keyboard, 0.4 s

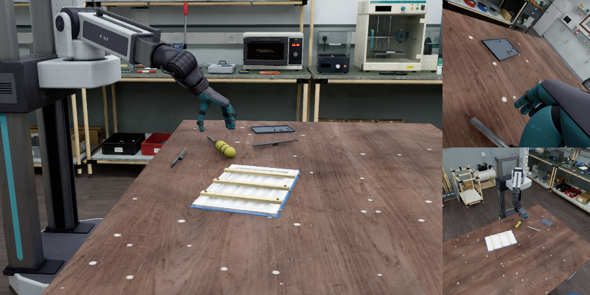R -18 339 1524, 0 100 0, 92 0 39, 76, tips 15 0 122, 21 92 122, 4 90 123, -12 94 120, -28 89 104. Base. Camera 1165, 0 26 97, 100 0 0

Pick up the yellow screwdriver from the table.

> d18 s43 x16 thumb 0 4 0 index 0 -6 1 middle 0 -3 0 ring 0 -6 0 little 0 0 1
